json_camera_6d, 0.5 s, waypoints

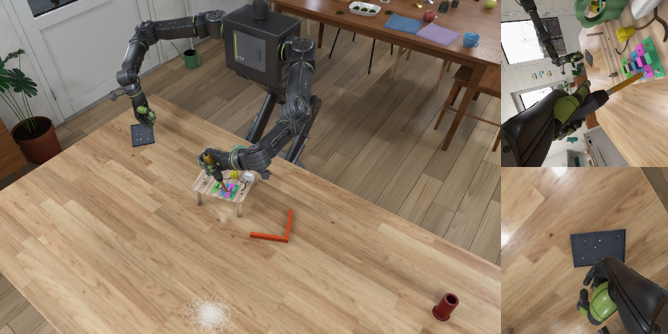R -406 -178 1659, 75 66 7, -45 43 78, 0, tips 18 36 106, 18 58 108, 7 43 74, -10 40 66, -21 39 59. L -159 33 1234, -77 61 16, 36 63 -68, 0, tips 65 -96 79, 21 -33 77, 5 -29 62, -11 -28 57, -27 -37 67. Base. Camera 1890, -2 -70 -71
{"right": {"position": [-0.406, -0.178, 1.659], "rotation": [-0.485, 0.620, -0.617, -0.446, 0.432, 0.784], "gripper": 0.000, "thumb": [0.018, 0.036, 0.106], "index": [0.018, 0.058, 0.108], "middle": [0.007, 0.043, 0.074], "ring": [-0.010, 0.040, 0.066], "little": [-0.021, 0.039, 0.059]}, "left": {"position": [-0.159, 0.033, 1.234], "rotation": [0.524, 0.470, 0.711, 0.360, 0.634, -0.685], "gripper": 0.000, "thumb": [0.065, -0.096, 0.079], "index": [0.021, -0.033, 0.077], "middle": [0.005, -0.029, 0.062], "ring": [-0.011, -0.028, 0.057], "little": [-0.027, -0.037, 0.067]}, "base": [0.000, 0.000, 0.000]}

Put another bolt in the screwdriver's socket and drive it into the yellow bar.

{"right": {"position": [-0.439, -0.172, 1.681], "rotation": [-0.034, 0.512, -0.858, -0.767, 0.537, 0.351], "gripper": 0.001, "thumb": [0.017, 0.036, 0.106], "index": [0.018, 0.059, 0.107], "middle": [0.006, 0.043, 0.074], "ring": [-0.010, 0.040, 0.066], "little": [-0.021, 0.039, 0.059]}, "left": {"position": [-0.159, 0.032, 1.233], "rotation": [0.527, 0.467, 0.710, 0.360, 0.634, -0.684], "gripper": 0.000, "thumb": [0.064, -0.096, 0.080], "index": [0.022, -0.033, 0.073], "middle": [0.005, -0.030, 0.060], "ring": [-0.011, -0.029, 0.055], "little": [-0.028, -0.037, 0.065]}, "base": [0.000, 0.000, 0.000]}
